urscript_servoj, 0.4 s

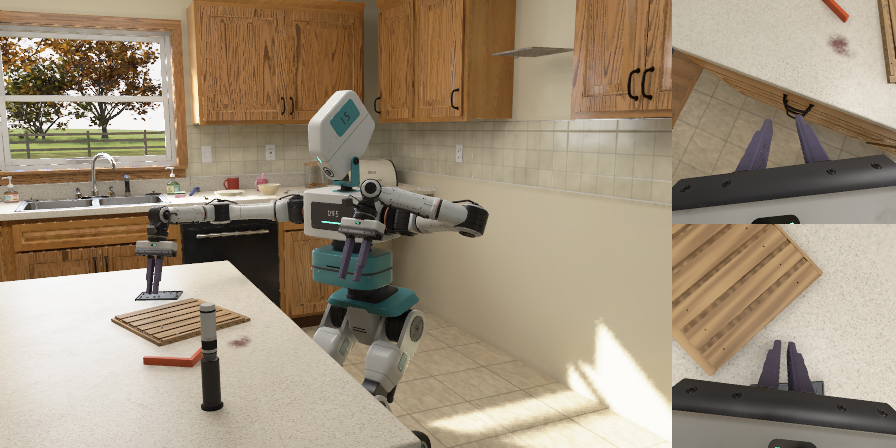R joints 84 61 -78 72 -89 77 -21, 589 -432 55, 30 16 -94, 51 -86 1, 11. L joints 106 69 -80 131 -91 94 62, 419 268 171, 43 0 -91, 0 -100 0, 40. Torso joints 217. Base. Camera 1758 1255 594, -78 -60 -16, -61 79 -1
servoj([1.4686, 1.0696, -1.3544, 1.2496, -1.5495, 1.3471, -0.3735]) # right
rq_move(233) # right
servoj([1.8546, 1.2023, -1.3923, 2.2888, -1.5914, 1.6329, 1.0777]) # left
rq_move(176) # left
set_torso([0.217])
set_base([0.000, 0.000, 0.0000])

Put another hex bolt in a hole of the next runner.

servoj([1.5921, 0.9753, -1.4482, 0.9450, -1.6472, 1.6767, -0.5981]) # right
servoj([1.8944, 1.1927, -1.3988, 2.2696, -1.5611, 1.6486, 1.0701]) # left
set_torso([0.206])
set_base([0.000, 0.000, 0.0003])
